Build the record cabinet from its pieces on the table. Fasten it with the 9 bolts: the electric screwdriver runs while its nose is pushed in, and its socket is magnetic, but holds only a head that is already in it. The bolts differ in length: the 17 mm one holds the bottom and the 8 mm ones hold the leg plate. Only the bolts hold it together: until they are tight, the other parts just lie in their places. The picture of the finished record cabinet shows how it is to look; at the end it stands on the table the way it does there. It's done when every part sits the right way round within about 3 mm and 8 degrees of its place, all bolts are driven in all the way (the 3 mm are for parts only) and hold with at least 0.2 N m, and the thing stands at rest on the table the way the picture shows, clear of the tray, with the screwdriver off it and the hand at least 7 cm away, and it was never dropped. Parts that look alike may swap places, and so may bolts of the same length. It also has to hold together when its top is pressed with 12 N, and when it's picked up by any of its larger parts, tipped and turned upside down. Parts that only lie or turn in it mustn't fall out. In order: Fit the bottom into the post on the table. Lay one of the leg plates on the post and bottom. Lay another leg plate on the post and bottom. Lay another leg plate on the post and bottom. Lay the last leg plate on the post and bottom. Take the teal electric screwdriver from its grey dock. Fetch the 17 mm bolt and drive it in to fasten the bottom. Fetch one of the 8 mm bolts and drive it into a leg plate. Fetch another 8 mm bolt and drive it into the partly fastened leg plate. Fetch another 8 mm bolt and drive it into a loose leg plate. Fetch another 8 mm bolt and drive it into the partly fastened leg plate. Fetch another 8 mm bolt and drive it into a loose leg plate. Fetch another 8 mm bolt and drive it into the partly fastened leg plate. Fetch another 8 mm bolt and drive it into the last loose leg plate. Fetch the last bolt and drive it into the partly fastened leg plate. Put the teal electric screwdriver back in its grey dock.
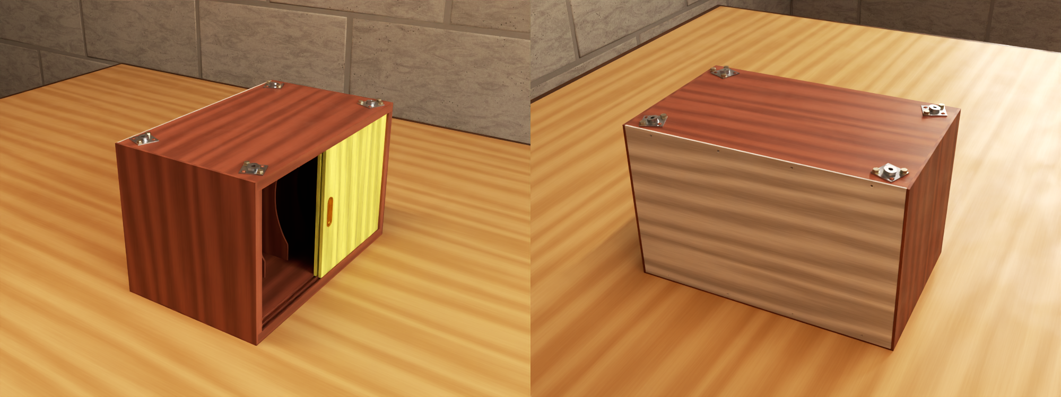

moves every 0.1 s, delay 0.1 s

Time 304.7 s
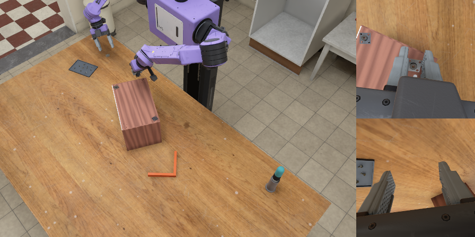C554 R393815605523592468597480513066e431734682 L449779522469588536588512546023e529691463

R487526531522482520500 L515512509470534487500
R491520521515488513500 L514513510475530487500
R495514512509493507500 L511513510481524489500
R498508506 L509512509488515492500
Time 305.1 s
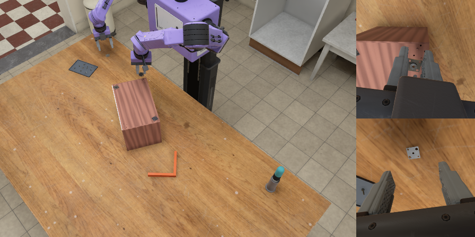C554 R389824616503600495595499531066e429733682 L454783525492599510600508505023e514683475

L506509506494508495500
R500500501501499501500
L502502501
L501500500500501500500
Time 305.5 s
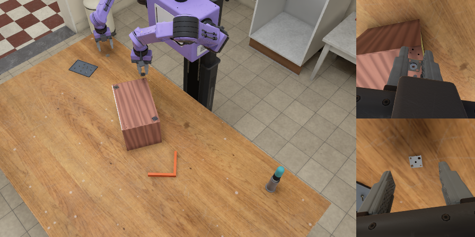C554 R388826618500600499594500534066e428733681 L456786528500600500600500491023e506682481

hold
hold
hold
L500500500
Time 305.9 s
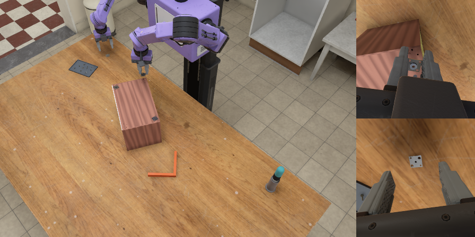C554 R388826618500600500594500534066e428733681 L457786528500600500600500490023e506682481

hold
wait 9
R501501500500505500500 L500502499
R501503500500512500497 L500506497
R503506500500526500500 L499511495
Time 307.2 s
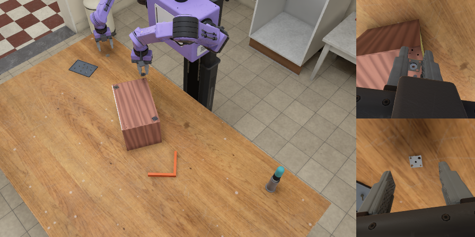C554 R389826618500600499595500532066e428733681 L456787528500600500600500490023e506683481

R503508500500540500497 L499517493
R505511500500552500500 L499519493
R505512501500559500497 L500518495
R506513501500562500500 L500514497
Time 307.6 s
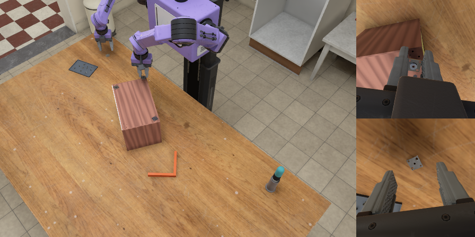C554 R390829618500600500599500487057e427733681 L456792525500600500600500490023e503685480

R506513501500563500497 L500509499
R506513501500562500500 L500506500
R505513501500559500497 L500504500
R504514501500549500500 Le499504497
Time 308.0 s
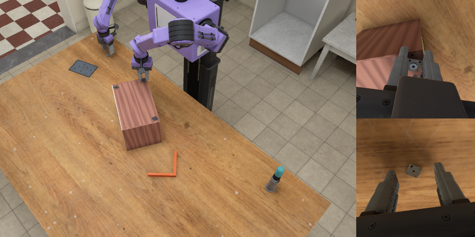C554 R391833618500600500573500432054e426733680 L456795525500600500600500490023e502686481

R503515501500537500497
R502514500500522500500
R501513500500511500497
R500510499
